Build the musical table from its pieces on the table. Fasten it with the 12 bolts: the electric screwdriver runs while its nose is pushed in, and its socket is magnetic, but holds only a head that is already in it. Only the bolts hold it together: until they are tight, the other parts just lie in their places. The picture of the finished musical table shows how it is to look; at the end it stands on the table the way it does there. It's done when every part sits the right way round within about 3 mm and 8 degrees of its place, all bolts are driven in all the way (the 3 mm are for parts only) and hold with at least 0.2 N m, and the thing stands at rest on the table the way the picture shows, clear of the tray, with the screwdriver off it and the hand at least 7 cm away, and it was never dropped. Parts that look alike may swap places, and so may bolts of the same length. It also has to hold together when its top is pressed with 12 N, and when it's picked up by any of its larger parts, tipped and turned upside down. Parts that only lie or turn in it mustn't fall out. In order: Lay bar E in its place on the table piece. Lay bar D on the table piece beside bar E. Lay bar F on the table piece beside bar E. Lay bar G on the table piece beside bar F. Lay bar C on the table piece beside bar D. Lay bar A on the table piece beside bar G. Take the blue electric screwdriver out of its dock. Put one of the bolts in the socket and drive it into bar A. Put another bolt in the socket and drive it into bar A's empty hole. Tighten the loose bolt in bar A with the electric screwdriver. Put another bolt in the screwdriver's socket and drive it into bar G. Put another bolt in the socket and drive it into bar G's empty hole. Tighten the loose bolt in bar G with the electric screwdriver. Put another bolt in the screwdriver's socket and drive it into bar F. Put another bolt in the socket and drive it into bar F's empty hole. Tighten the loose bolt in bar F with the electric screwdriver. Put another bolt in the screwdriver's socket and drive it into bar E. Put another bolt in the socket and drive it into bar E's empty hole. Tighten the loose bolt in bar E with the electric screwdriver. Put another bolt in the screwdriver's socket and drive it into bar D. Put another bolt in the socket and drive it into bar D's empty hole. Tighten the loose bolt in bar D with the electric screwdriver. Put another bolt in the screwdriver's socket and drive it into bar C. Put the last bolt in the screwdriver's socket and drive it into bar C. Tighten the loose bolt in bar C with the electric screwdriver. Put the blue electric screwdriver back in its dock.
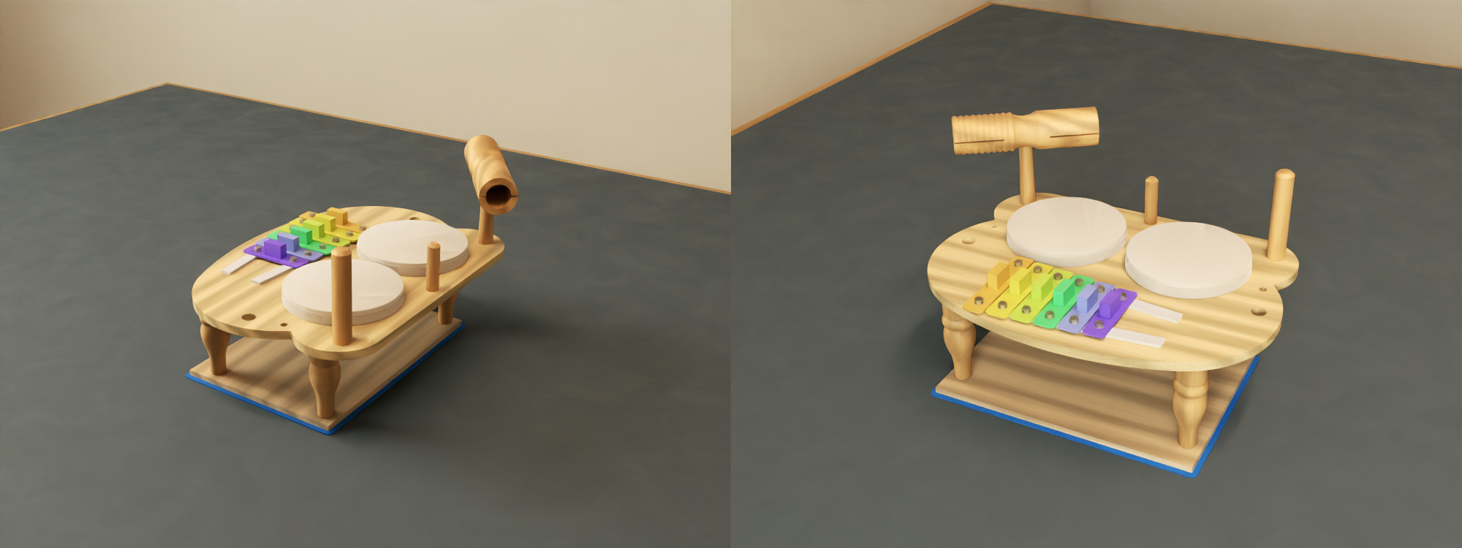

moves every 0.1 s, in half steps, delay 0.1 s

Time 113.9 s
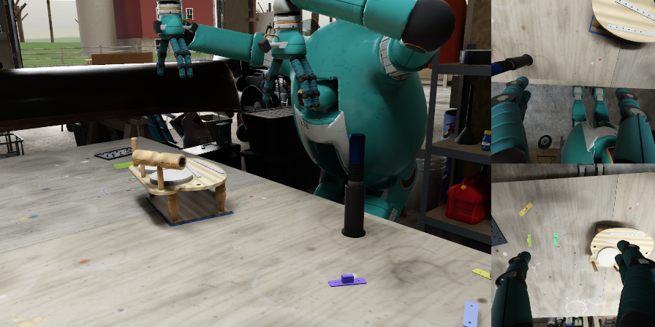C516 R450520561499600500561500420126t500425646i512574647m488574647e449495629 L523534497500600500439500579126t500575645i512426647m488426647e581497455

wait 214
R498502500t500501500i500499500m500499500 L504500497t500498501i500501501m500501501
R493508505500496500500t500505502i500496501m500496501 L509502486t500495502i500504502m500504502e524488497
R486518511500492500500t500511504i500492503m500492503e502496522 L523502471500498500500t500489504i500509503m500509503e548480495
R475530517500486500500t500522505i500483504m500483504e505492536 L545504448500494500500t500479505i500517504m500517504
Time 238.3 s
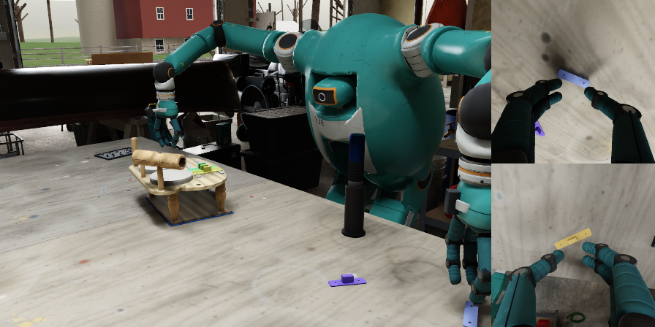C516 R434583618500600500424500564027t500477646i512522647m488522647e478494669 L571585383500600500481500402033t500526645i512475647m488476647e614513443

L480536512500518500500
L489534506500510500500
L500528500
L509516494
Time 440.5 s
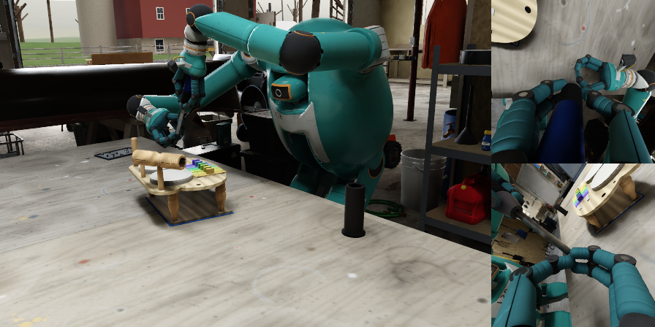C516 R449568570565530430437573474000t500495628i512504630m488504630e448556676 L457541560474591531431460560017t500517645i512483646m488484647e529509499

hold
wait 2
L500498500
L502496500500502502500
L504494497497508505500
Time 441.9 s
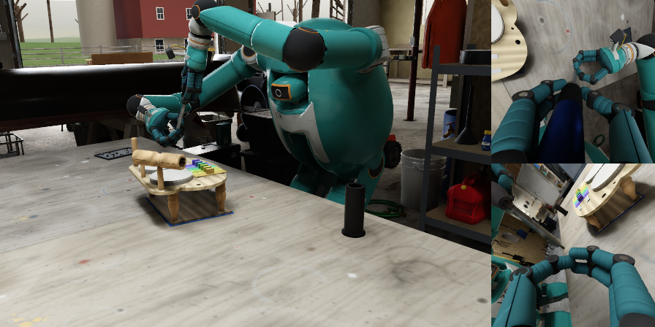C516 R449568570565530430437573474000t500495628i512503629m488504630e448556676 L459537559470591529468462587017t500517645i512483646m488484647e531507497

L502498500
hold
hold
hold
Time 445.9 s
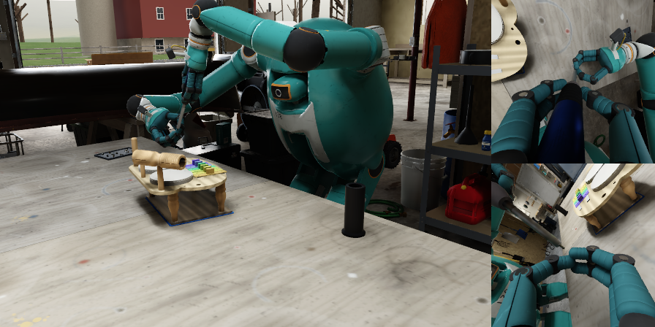C516 R449568570565530430437573474000t500495628i512503629m488504630e448556676 L459537559470591529468462587017t500517645i512483646m488484647e532507497

hold
hold
hold
hold
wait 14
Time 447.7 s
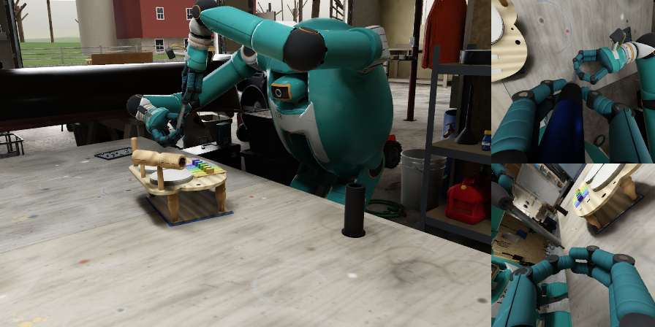C516 R449568570565530430437573474000t500495628i512503629m488504630e448556676 L459537559470591529468462587017t500517645i512483646m488484647e532507497

hold
hold
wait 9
L502496498500498498500
L503494495499496496500
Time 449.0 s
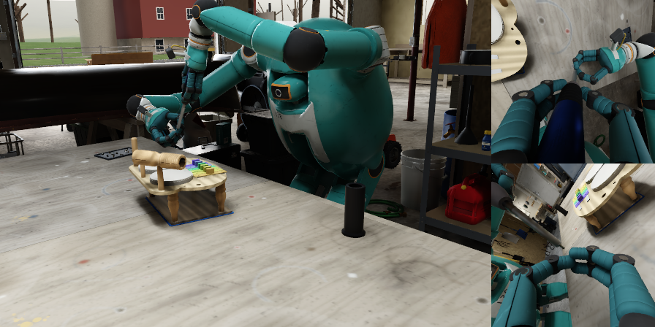C516 R449568570565530430437573474000t500495628i512503629m488504630e448556676 L459537559470591529468462587017t500517645i512483646m488484647e531507497

R500500502 L506494487500488492500
R498498502 L509496474500480488500
R490496510502500500500 L511496463498474482500
R478492521505502497500 L514498458498470480500
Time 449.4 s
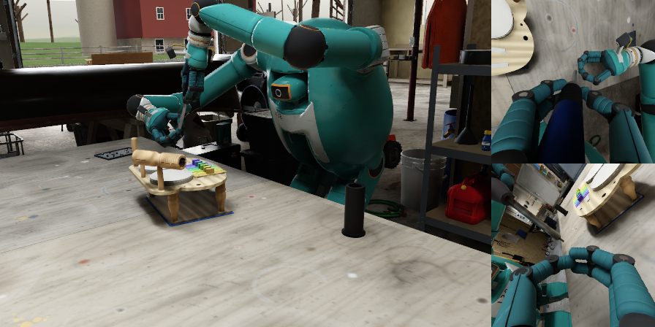C516 R449568571565530430437573474000t500495628i512503629m488504630e447555677 L460536555474593526456465583017t500517645i512483646m488484647e532505497

R468494533520508488500 L514500458498468480500
R463500540538516476500 L514498456496466480500
R461504542552524465500 L514496456496466480500
R460508543563530459500e479438527 L514498456494466481500
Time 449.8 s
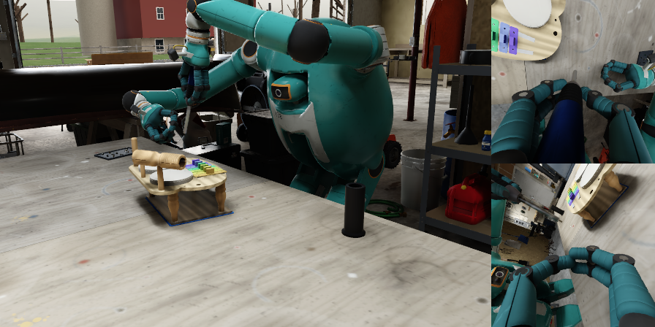C516 R441568579562538431450586501000t500495628i512503629m488504630e445548682 L464536544484597518429476567017t500517645i512483646m488484647e534502496

R461508542569536458500 L514500456494466481500
R468506543570538460500 L511498455493468483500
R470506543568542460500 L511500455493466483500
R466512543566546461500 L514502456491466484500
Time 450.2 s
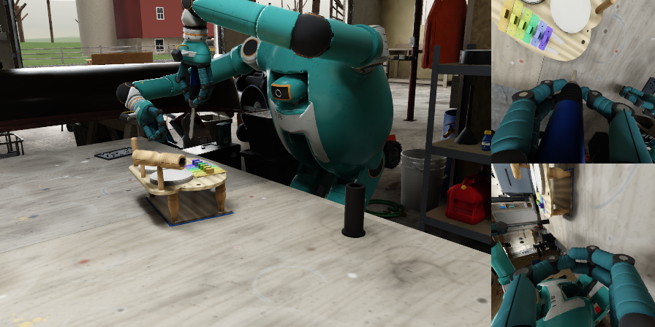C516 R433570589557553437486582556000t500495628i512503629m488504630e441534687 L467536534494599510412490547017t500517645i512483646m488484647e535499495

R463514542564550461500 L513502455489466486500e508474498
R463510542564552463500 L513500453489466486500e510466500
R463508542562554465500 L512498457491468487500
R465510540561556468500 L511502465492472489500e504480501
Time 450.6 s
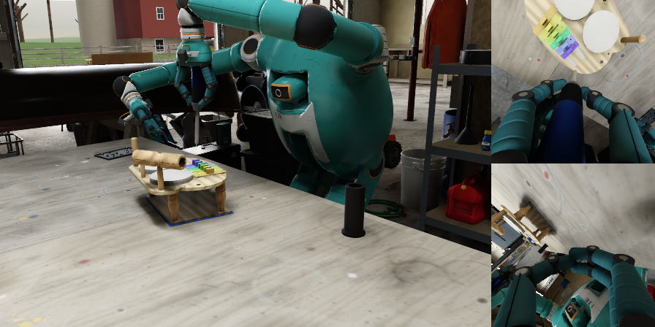C516 R424572599550566444534545583000t500495628i512503629m488504630e440523690 L470537524503600503403502523017t500517645i512483646m488484647e536494495

R465514542559560468500 L509510476492482491500
R461510542555562471500 L504510489495492497500e504486499
R463512542554564473500 L502510498
R465510542554566475500 L502508498500498500500
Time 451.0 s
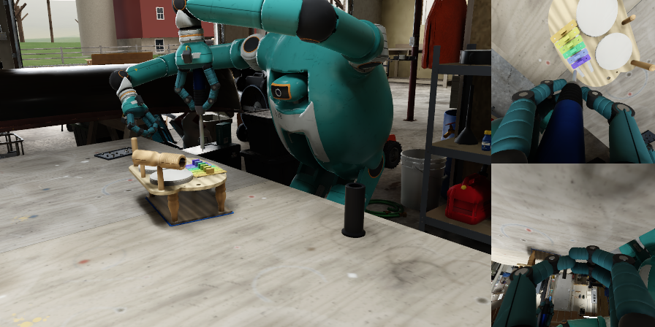C516 R417576608543577453575498566000t500495628i512503629m488504630e440517691 L471540520507600500401507515017t500517645i512483646m488484647e537492495

R463508540553570477500 L502502498
R463512540549572478500 L504504499
R463512542547574480500 L502500502
R465510542546576483500
